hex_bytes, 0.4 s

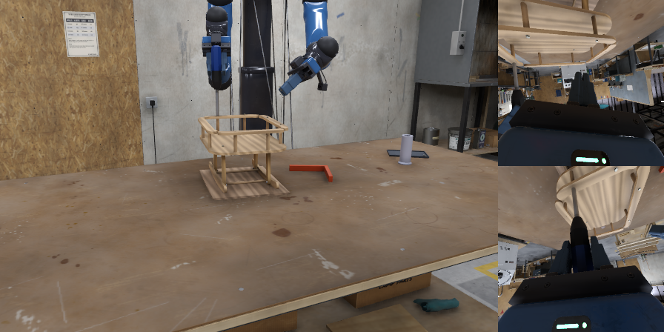R -106 65 1424, 3 78 -62, 100 -1 3, 36. L 110 119 1320, -65 56 -52, 45 -28 -85, 2. Base. Camera 406, 0 26 96, 100 0 0

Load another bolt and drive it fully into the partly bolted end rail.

80180A7FC800800800FF27E4807810800800800FFF800800800
